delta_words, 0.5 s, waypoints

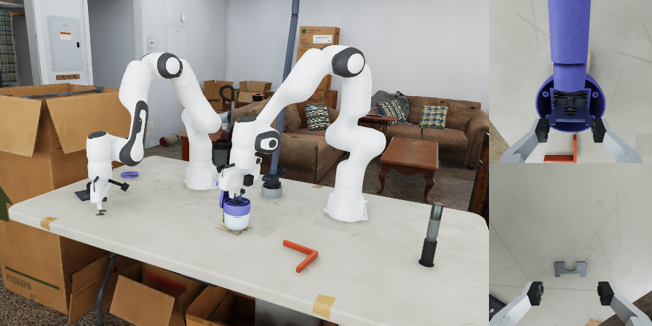R -553 616 1436, 0 100 0, 11 0 -99, 64. L -4 514 1338, -7 100 4, 62 2 79, 49. Camera 662, 1 28 96, 100 -4 0

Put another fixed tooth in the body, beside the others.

R right 0 L down 5 close 11
